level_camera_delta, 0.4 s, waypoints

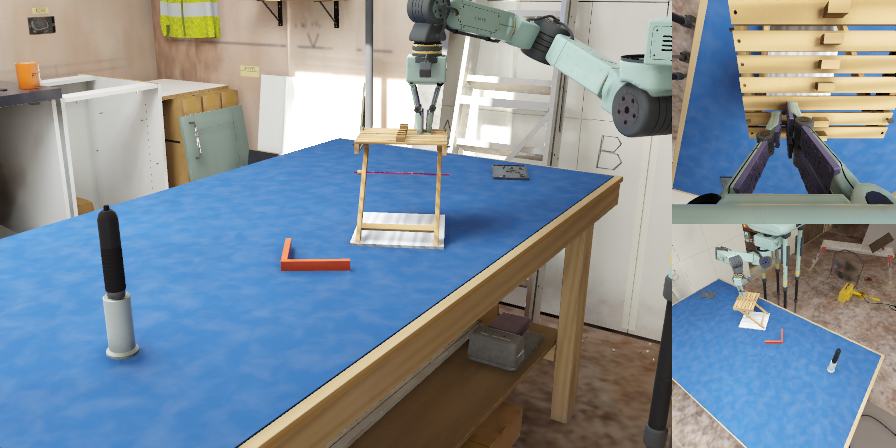R 191 307 1606, -1 100 0, -99 -1 16, 5. Base. Camera 529, 0 32 95, 100 1 0

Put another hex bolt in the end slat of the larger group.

R500497500500500500495 B500500500
